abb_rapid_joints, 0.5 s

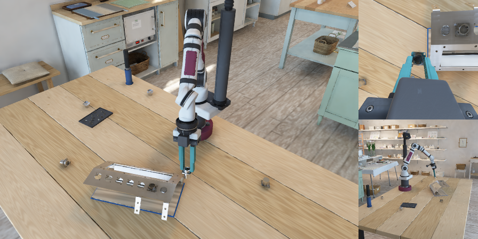R joints -35 20 111 -8 44 -1, 332 243 167, 14 15 -98, 36 -93 -9, 24. Camera 838 678 850, -59 -55 -59, -68 73 0
MoveAbsJ [-34.8,19.6,110.6,-7.9,44.4,-0.7], vmax, fine, tool0;
g_MoveTo 23.7;

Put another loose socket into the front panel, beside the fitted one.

MoveAbsJ [-26.4,20.3,107.1,-7.7,45.0,28.0], vmax, fine, tool0;
g_MoveTo 13.8;
